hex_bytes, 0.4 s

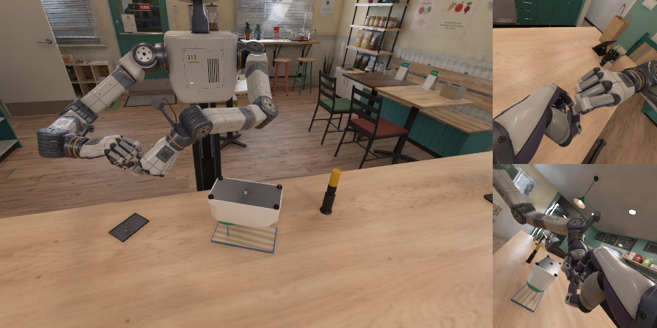R -303 389 590, 71 71 -1, 70 -70 -10, 13, tips 17 27 107, 17 67 108, 7 43 75, -10 40 66, -21 39 60. L -306 399 594, -71 57 41, 27 -32 91, 0, tips 18 -39 106, 20 -52 108, 6 -45 64, -10 -43 57, -22 -41 52. Base. Camera 687, 1 55 84, 100 -2 0

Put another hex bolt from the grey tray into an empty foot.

7FD7FC81B800800800DE1800800800800800800800800800800800800800800800800800800800800800FEE800800800800800800800800800800800800800800800800800800
